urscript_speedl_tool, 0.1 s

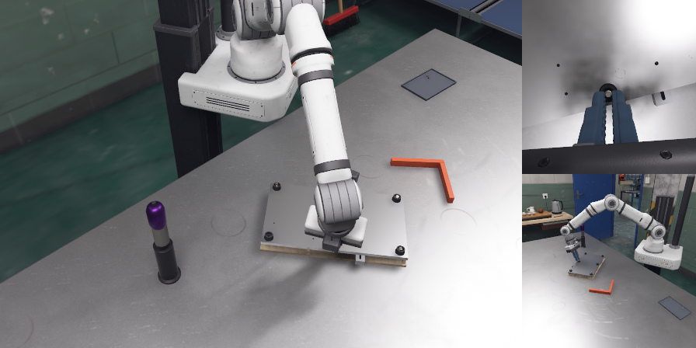R 156 836 640, 11 94 34, 95 0 -31, 6. Base. Camera 1651, 0 71 71, 100 0 0

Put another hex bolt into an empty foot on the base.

speedl(in_tool([-0.001, 0.000, 0.000, -0.02, 0.06, -0.01]), a=5)
rq_move(224)
set_base([0.000, 0.000, 0.00])
